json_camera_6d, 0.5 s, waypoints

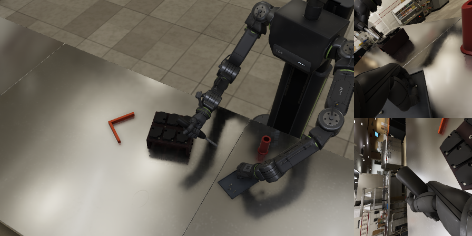R 52 68 1384, -6 58 -81, -75 51 42, 0, tips 30 55 86, 17 30 60, 5 28 59, -7 25 56, -18 25 53. L 292 245 1524, 7 56 83, 82 44 -37, 1, tips 14 -29 91, 15 -49 92, 5 -36 62, -9 -34 56, -18 -33 50. Base. Camera 1326, 0 -65 -76
{"right": {"position": [0.052, 0.068, 1.384], "rotation": [-0.653, -0.640, -0.404, -0.754, 0.506, 0.419], "gripper": 0.000, "thumb": [0.030, 0.055, 0.086], "index": [0.017, 0.030, 0.060], "middle": [0.005, 0.028, 0.059], "ring": [-0.007, 0.025, 0.056], "little": [-0.018, 0.025, 0.053]}, "left": {"position": [0.292, 0.245, 1.524], "rotation": [0.570, -0.703, 0.425, 0.818, 0.439, -0.371], "gripper": 0.001, "thumb": [0.014, -0.029, 0.091], "index": [0.015, -0.049, 0.092], "middle": [0.005, -0.036, 0.062], "ring": [-0.009, -0.034, 0.056], "little": [-0.018, -0.033, 0.050]}, "base": [0.000, 0.000, 0.000]}

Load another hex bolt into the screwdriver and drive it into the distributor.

{"right": {"position": [0.052, 0.068, 1.383], "rotation": [-0.654, -0.638, -0.406, -0.754, 0.505, 0.421], "gripper": 0.000, "thumb": [0.028, 0.058, 0.083], "index": [0.018, 0.038, 0.047], "middle": [0.004, 0.037, 0.049], "ring": [-0.009, 0.037, 0.043], "little": [-0.018, 0.035, 0.036]}, "left": {"position": [0.293, 0.248, 1.526], "rotation": [0.570, -0.703, 0.426, 0.818, 0.439, -0.371], "gripper": 0.001, "thumb": [0.014, -0.029, 0.091], "index": [0.015, -0.049, 0.093], "middle": [0.005, -0.036, 0.062], "ring": [-0.009, -0.034, 0.056], "little": [-0.018, -0.033, 0.051]}, "base": [0.000, 0.000, 0.000]}
